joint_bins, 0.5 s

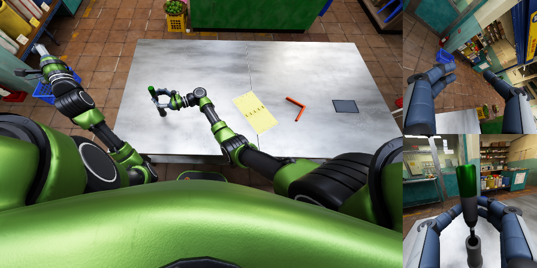R joints -29 24 62 90 -86 -4, 530 273 948, 26 97 0, 97 -26 1, 23, tips 0 -20 145, 12 20 146, -12 20 146. L joints 40 2 136 11 -27 129, 469 598 1205, 47 86 -17, 63 -20 75, 49, tips 0 34 145, 12 -33 146, -12 -33 146. Torso joints 597. Base. Camera 89 5 1577, 36 2 -93, 6 -100 0

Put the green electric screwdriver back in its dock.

129 130 117 129 127 119 16 128 128 128 128 128 128 128 128 128 128 128 128 128 128 128 100 128 128 128 128 128 128 128 128 128 128 128 128 128
